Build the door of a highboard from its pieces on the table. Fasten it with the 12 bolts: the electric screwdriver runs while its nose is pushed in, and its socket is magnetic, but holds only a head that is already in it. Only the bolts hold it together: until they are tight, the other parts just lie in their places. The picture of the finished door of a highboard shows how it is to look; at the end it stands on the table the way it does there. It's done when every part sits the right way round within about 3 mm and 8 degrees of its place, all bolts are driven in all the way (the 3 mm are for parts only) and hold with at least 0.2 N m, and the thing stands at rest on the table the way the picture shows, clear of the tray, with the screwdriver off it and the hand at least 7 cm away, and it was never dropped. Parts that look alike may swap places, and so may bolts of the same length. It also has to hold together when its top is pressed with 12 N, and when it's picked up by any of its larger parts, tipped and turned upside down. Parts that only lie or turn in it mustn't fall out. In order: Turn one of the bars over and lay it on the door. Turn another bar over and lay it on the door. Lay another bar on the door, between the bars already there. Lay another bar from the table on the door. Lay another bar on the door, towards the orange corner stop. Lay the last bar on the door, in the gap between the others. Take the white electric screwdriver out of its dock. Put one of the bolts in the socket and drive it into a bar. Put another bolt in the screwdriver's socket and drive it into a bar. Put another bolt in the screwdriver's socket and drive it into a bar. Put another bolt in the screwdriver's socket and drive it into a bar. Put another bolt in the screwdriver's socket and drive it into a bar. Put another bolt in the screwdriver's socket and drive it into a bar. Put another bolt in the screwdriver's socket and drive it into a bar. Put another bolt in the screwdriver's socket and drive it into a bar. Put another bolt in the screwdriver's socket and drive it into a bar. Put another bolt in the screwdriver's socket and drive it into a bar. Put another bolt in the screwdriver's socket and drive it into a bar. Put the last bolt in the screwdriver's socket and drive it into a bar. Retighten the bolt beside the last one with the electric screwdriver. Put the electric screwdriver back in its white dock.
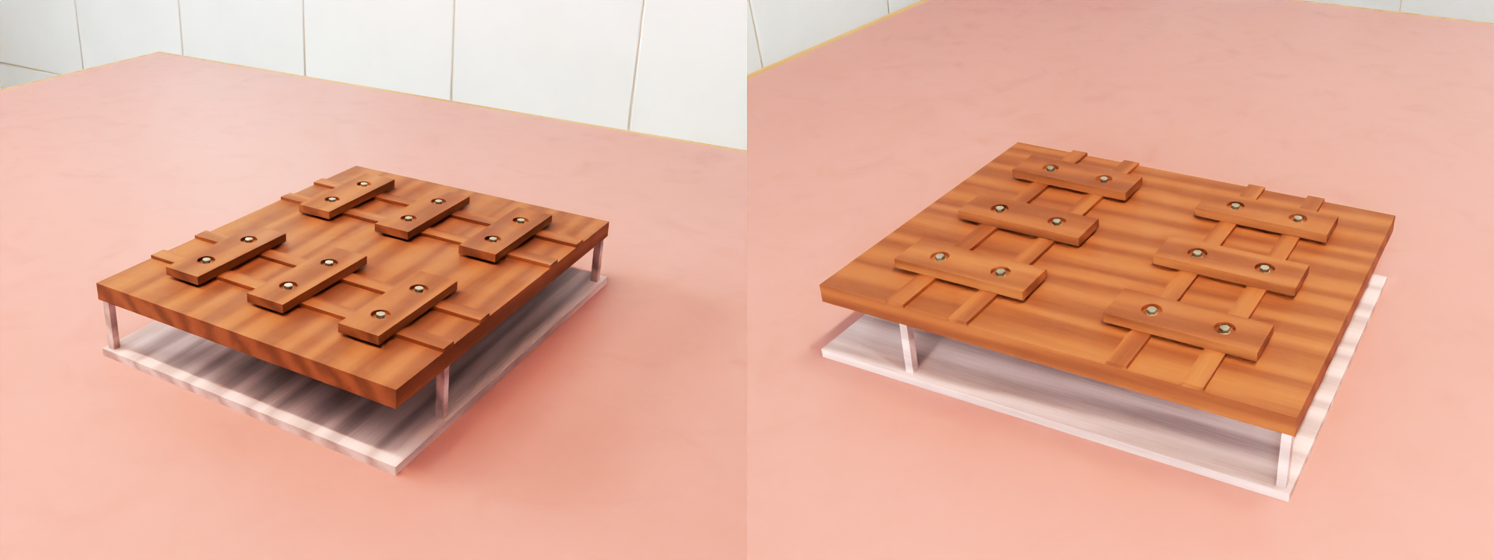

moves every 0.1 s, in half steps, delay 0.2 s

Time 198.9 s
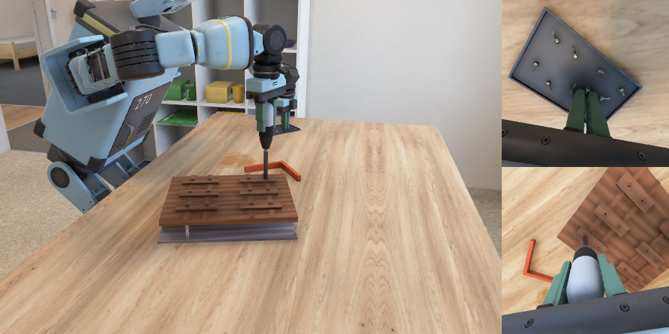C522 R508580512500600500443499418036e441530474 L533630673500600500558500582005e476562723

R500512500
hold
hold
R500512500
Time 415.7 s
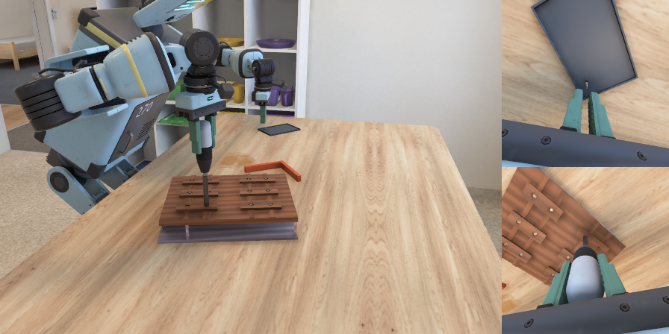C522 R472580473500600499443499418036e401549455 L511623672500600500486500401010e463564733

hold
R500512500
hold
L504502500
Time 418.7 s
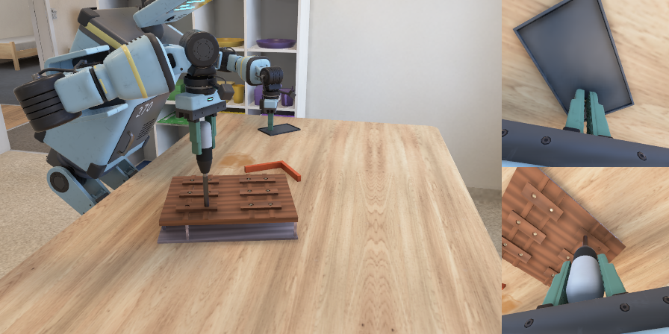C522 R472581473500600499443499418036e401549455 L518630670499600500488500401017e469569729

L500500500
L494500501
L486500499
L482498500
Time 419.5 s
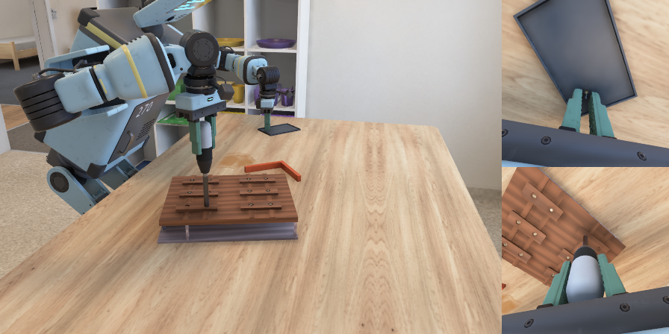C522 R472581473500600499443499418036e401549455 L514630670499600500488500401012e467568730

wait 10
L500502500
L500504500
L500504500
hold
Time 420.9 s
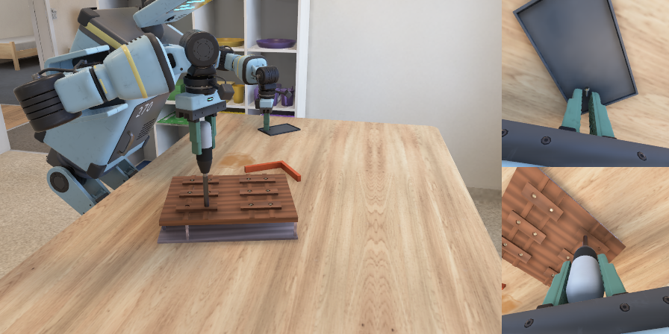C522 R472581473500600499443499418036e401549455 L514630670499600500488500401012e467568730

L500502498500498500488
hold
hold
hold
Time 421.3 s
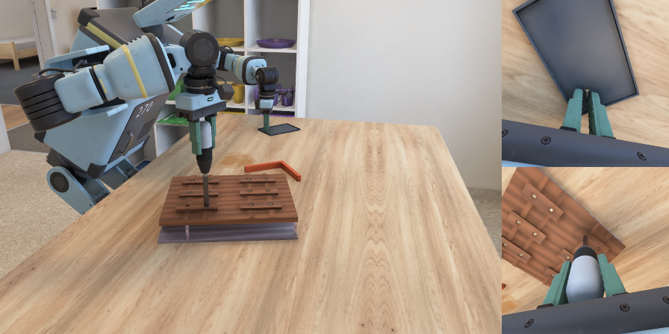C522 R472581473500600499443499418036e401549455 L514631670499600500489500401002e467568730

hold
hold
hold
hold
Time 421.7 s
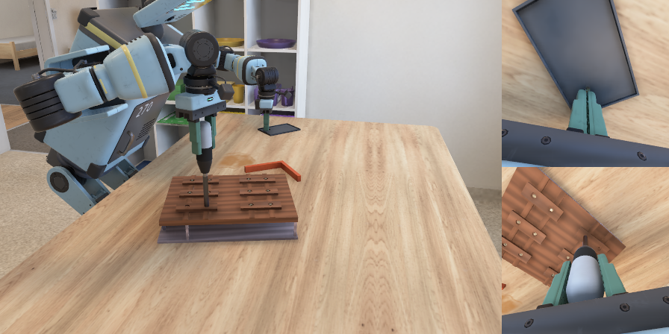C522 R472581473500600499443499418036e401549455 L514631670499600500489500401001e467568730

hold
L502502498500502500509
hold
L502502500500500500500
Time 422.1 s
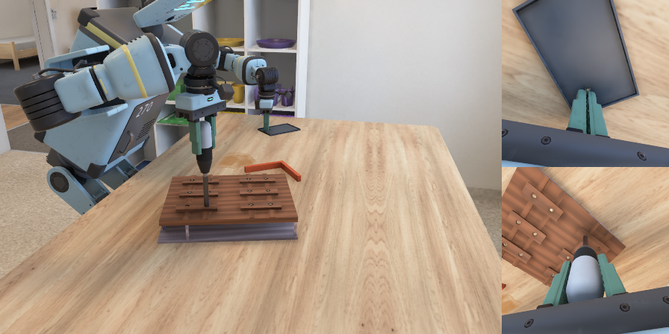C522 R472581473500600499443499418036e401549455 L514631670499600500489500401002e467568730

hold
hold
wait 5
R500510500 L500498500
R500506500 L500486498
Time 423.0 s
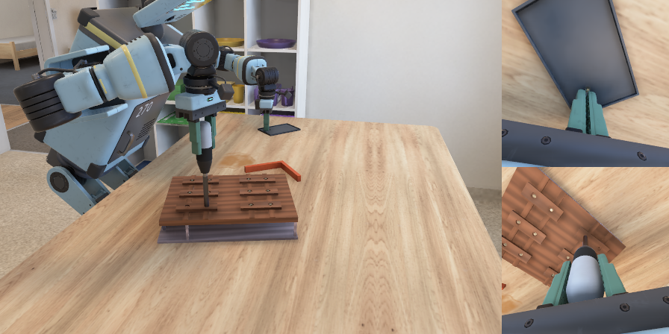C522 R472581473500600499443500418036e401549455 L514631670499600500489500401002e467568730

R500496500 L502470496498502500500
R500484500 L501456486490512503500
R503478508 L497448472481524506500
R511470527 L497444450469538507500
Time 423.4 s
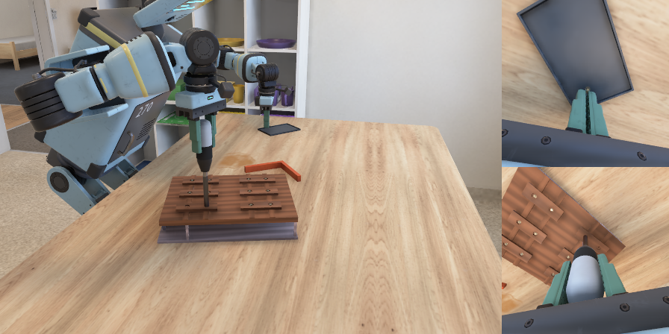C522 R472579473500600500443500418036e401548455 L514625669498600497485497401003e466566731

R519470548 L497448432458548506500
R529472571 L499456416452552503500
R535474589e562474518 L498464404450552499500
R538476599 L496472398449550493500e528516479
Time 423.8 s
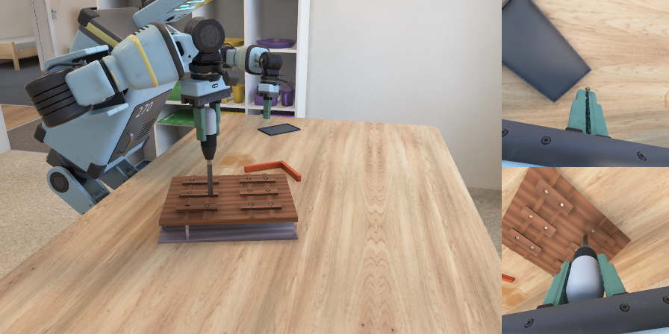C522 R476573483500600500443500418036e409545456 L513613654489595470454469417003e469566729

R540474600 L493476396449548489500
R540474600e572460535 L495476396446544485500
R538480599 L493480394444542484500
R540474598e571464547 L493478394442538480500
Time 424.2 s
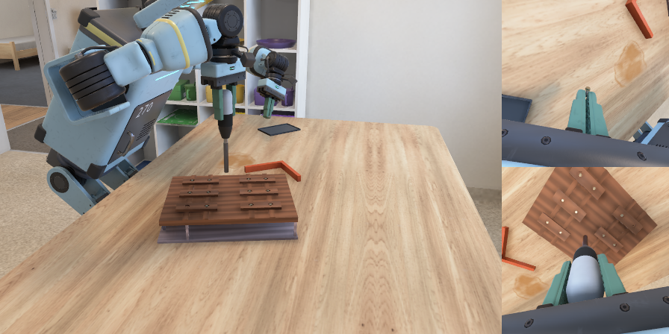C522 R485568505499600500443499418036e425537463 L512607631479579442426448457003e476572723

R540476598 L493478396441536476500
R540474596 L496476398441532472500
R540476596e565470564 L496476400441526472500
R540476596 L496474398439522470500
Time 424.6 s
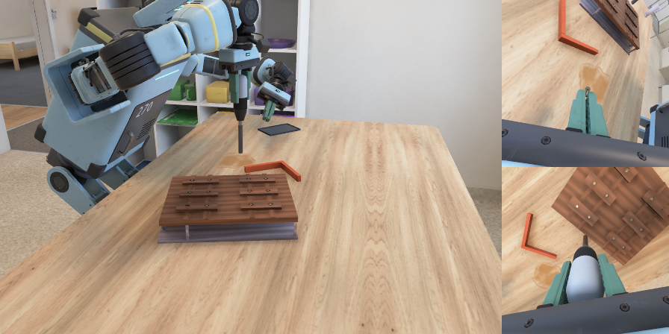C522 R494563527499600500443499418036e442531475 L511602608471552420411454502003e481583714

R538476599 L498474402440518468500
R538476599e553474581 L499476410444512467500
R540476596 L498480424451508473500
R540476594 L499486448466504481500
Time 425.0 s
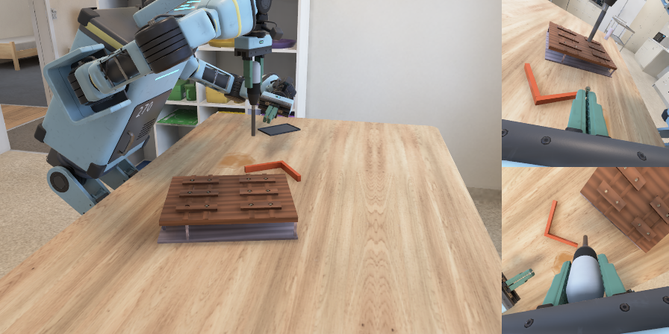C522 R502558549499600500443499418036e455524492 L511596586467520408406484530003e484600699

R538478595 L499492470481502488500
R535478591 L499496488491500493500
R530480577
R520484554e512486559
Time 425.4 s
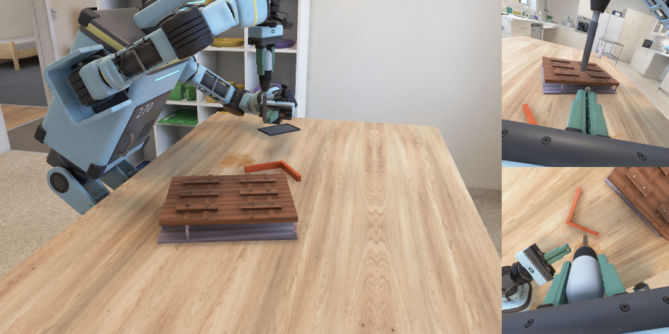C522 R511554570499600500443499418036e464521513 L511594578466507406406500534003e484607691

R511490531
R505494512 L500502498
hold
hold
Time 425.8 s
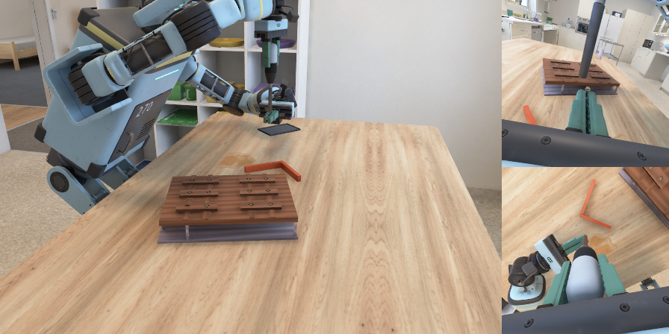C522 R513552578499600500443499418036e466519522 L511594578466507406406500534003e483606691

hold
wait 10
R494500503
R490504505
R488506505
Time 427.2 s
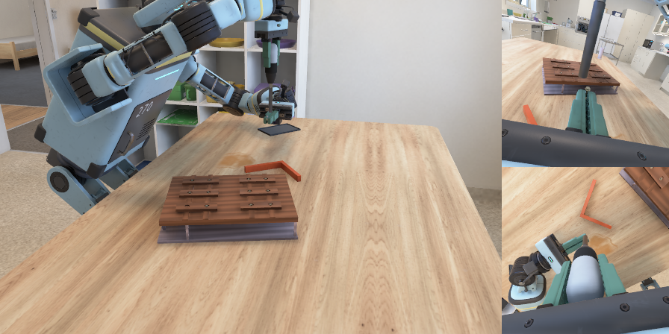C522 R513552578500600500443500418036e466519522 L511594578466507406406500534003e483606690

R490506505
R494508503 L500498500
R498512500
R500512500
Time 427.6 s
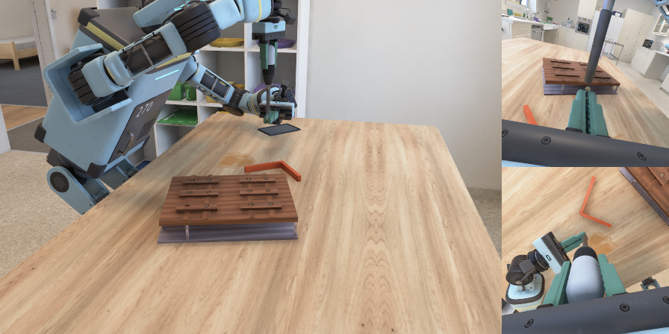C522 R511553579500600500443500418036e466520521 L511594578466507406406500534003e483606690

R500512500
R498514500
R500514500
hold
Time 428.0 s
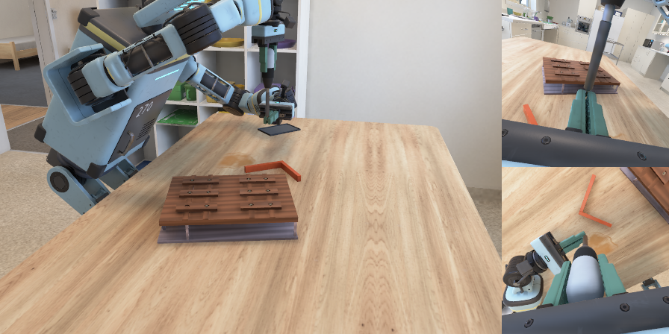C522 R511556579500600500443500418036e466521520 L511595578466508406406500534003e484606691

R500506500
hold
hold
hold
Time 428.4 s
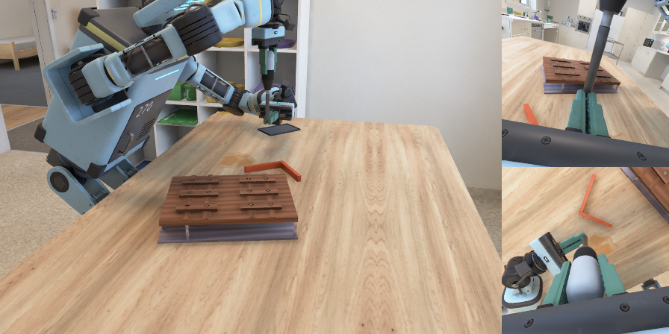C522 R511557579500600500443500418036e466521520 L511595579466508406406500534003e484606691

R500502500
L500498500498500500509
L500496500
hold
